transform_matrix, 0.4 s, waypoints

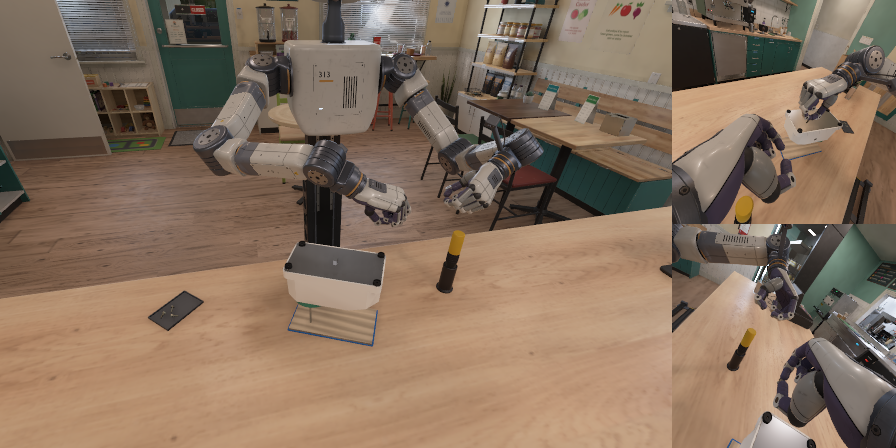R 609 10 272, -1 30 -95, 34 90 28, 0, tips 18 35 106, 20 51 107, 7 45 64, -10 42 57, -21 41 52. L 570 154 300, -40 -66 -64, -87 50 2, 6, tips 18 -32 106, 18 -62 107, 6 -43 74, -10 -40 66, -21 -39 59. Base. Camera 1192 -284 687, -81 22 -55, 25 97 2
right matrix: -0.940 0.342 -0.008 0.609 0.324 0.896 0.304 0.010 0.111 0.283 -0.953 0.272; gripper: 0.000; thumb: 0.018 0.035 0.106; index: 0.020 0.051 0.107; middle: 0.007 0.045 0.064; ring: -0.010 0.042 0.057; little: -0.021 0.041 0.052
left matrix: -0.306 -0.866 -0.395 0.570 -0.565 0.499 -0.657 0.154 0.766 0.022 -0.642 0.300; gripper: 0.006; thumb: 0.018 -0.032 0.106; index: 0.018 -0.062 0.107; middle: 0.006 -0.043 0.074; ring: -0.010 -0.040 0.066; little: -0.021 -0.039 0.059
base: 0.000 0.000 0.000

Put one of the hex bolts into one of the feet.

right matrix: -0.962 0.261 -0.074 0.623 0.258 0.965 0.054 -0.014 0.086 0.033 -0.996 0.228; thumb: 0.018 0.037 0.105; index: 0.020 0.047 0.105; ring: -0.011 0.042 0.057
left matrix: -0.319 -0.866 -0.384 0.570 -0.560 0.499 -0.661 0.156 0.764 0.004 -0.645 0.300; thumb: 0.018 -0.031 0.107
